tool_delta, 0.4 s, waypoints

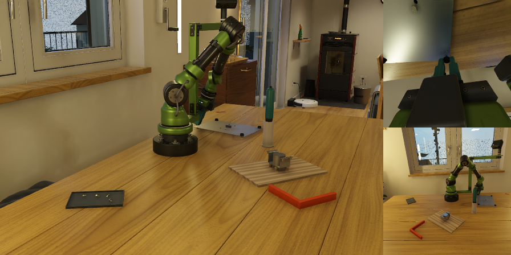R 29 449 1798, -33 93 17, -44 0 -90, 14. Camera 1244, 0 26 97, 100 -1 0

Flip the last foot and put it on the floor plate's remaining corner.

R503500507503501500486
